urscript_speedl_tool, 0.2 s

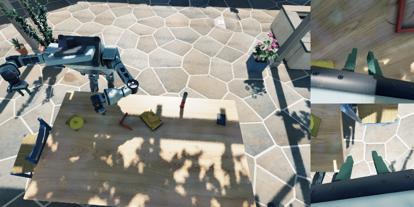R -1056 1149 755, 0 99 -13, -98 -3 -18, 47. L -448 1288 652, -2 100 0, 70 1 -72, 26. Base. Camera 2187, 0 86 50, 100 0 0

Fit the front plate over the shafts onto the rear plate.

speedl(in_tool([0.000, 0.000, 0.000, 0.00, 0.00, 0.00]), a=5) # right
rq_move(146) # right
speedl(in_tool([-0.147, -0.130, 0.012, -0.02, 0.00, -1.21]), a=5) # left
rq_move(194) # left
set_base([0.000, 0.000, 0.00])
